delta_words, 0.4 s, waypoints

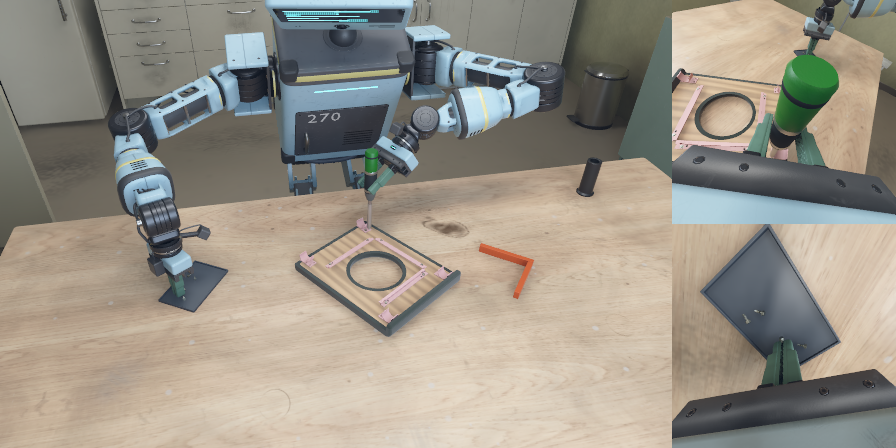R -373 861 894, 0 100 0, 70 0 -71, 2. L 71 714 1103, -67 56 -49, -58 0 81, 31. Base. Camera 876, -1 60 80, 100 1 0

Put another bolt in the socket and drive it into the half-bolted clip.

R down 1 tipaway 0 close 2 L left 1 away 3 close 31 B500500500
